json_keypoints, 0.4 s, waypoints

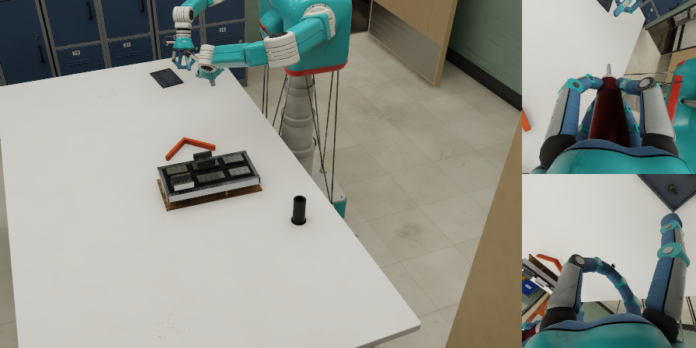R 453 -150 110, 13 41 -90, -99 -5 -16, 0, tips 0 -5 111, 84 0 118, 0 4 111, -86 0 117. L 402 148 231, -14 -73 -67, 7 -68 73, 26, tips 0 21 122, 20 0 122, 0 -19 122, -19 0 122. Base. Camera 754 2011 1233, -22 -76 -61, -96 28 1
{"right": {"points": [437.2, -198.6, 218.4, 462.7, -149.3, 111.6, 443.0, -150.2, 108.3], "thumb": [0.0, -5.0, 111.2], "index": [83.8, 0.0, 117.6], "middle": [0.0, 4.2, 111.1], "ring": [-86.3, 0.0, 116.6]}, "left": {"points": [418.7, 235.5, 311.2, 403.4, 132.3, 247.5, 400.4, 164.0, 213.8], "thumb": [0.0, 20.9, 122.2], "index": [20.4, 0.0, 122.2], "middle": [0.0, -18.8, 122.0], "ring": [-18.9, 0.0, 121.9]}, "base": [0.0, 0.0, 0.000]}

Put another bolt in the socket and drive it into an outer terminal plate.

{"right": {"points": [427.1, -183.9, 219.2, 454.4, -124.4, 118.2, 436.3, -130.2, 111.8], "thumb": [0.0, -2.0, 109.0], "index": [83.9, 0.0, 117.5], "middle": [0.0, 0.2, 108.0], "ring": [-89.0, 0.0, 114.3]}, "left": {"points": [418.4, 235.7, 311.2, 402.7, 137.7, 242.0, 400.6, 159.1, 219.2], "thumb": [2.0, -9.0, 102.2], "index": [-19.5, 8.0, 89.2], "middle": [11.0, 10.2, 102.9], "ring": [9.1, 11.0, 104.6]}, "base": [0.2, 0.0, 0.000]}
